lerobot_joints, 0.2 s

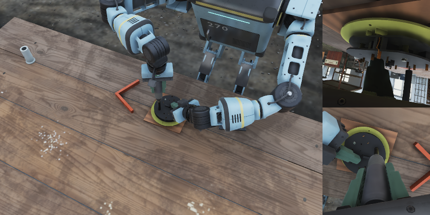R joints 126 34 -89 99 -84 93 37, 515 -146 186, 0 0 -100, 48 -88 0, 31. L joints 97 13 -84 72 123 -63 102, 472 -96 54, -41 -71 -57, 87 -50 0, 0. Torso joints 368. Base. Camera 1141 199 1068, -51 -27 -82, -44 90 -3
{"right_j1.pos": 126.2, "right_j2.pos": 34.0, "right_j3.pos": -89.0, "right_j4.pos": 99.4, "right_j5.pos": -83.8, "right_j6.pos": 93.4, "right_j7.pos": 36.9, "right_grip.pos": 28, "left_j1.pos": 97.4, "left_j2.pos": 13.3, "left_j3.pos": -84.3, "left_j4.pos": 72.4, "left_j5.pos": 123.0, "left_j6.pos": -62.6, "left_j7.pos": 102.2, "left_grip.pos": 0, "t1.pos": 368.0, "forward.pos": 0.0, "left.pos": 0.0, "turn_left.pos": 0.0}

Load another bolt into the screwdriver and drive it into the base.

{"right_j1.pos": 125.9, "right_j2.pos": 34.1, "right_j3.pos": -89.1, "right_j4.pos": 99.4, "right_j5.pos": -84.1, "right_j6.pos": 93.2, "right_j7.pos": 36.8, "right_grip.pos": 0, "left_j1.pos": 97.3, "left_j2.pos": 13.1, "left_j3.pos": -84.7, "left_j4.pos": 72.2, "left_j5.pos": 122.6, "left_j6.pos": -62.6, "left_j7.pos": 102.3, "left_grip.pos": 0, "t1.pos": 367.9, "forward.pos": 0.0, "left.pos": 0.0, "turn_left.pos": 0.0}
